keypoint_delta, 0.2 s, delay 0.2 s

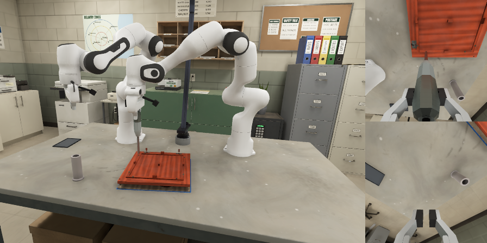R -515 204 990, 0 100 0, 55 0 -84, 9. L -217 243 1008, 0 100 0, -3 0 -100, 34. Camera 494, 1 25 97, 100 -3 0

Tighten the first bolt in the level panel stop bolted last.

R500500500498500504503500496 L500507500501499534498499466
